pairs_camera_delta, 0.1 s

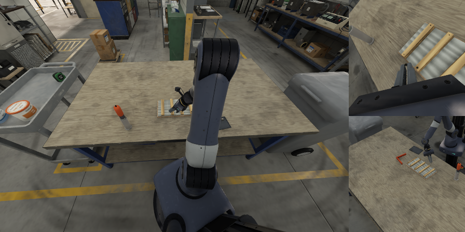R -21 -39 789, -61 36 71, 43 -60 67, 6. Base. Camera 688, 0 -60 -80

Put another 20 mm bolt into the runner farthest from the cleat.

position x=-29 y=-4 z=+4 rotation rx=+5.5 ry=-4.0 rz=-11.1 grip=-6 | base forward=+0 left=+0 turn_left=+0.0
